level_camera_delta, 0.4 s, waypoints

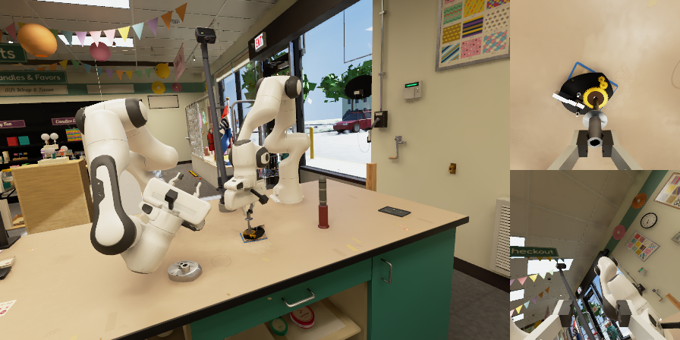R -218 166 774, 47 -78 41, 87 48 -9, 46. L -53 355 991, 0 100 0, -71 0 -70, 14. Camera 1227, -1 18 98, 100 7 0

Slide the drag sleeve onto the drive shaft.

R500500500500500500500 L499511500500501500486
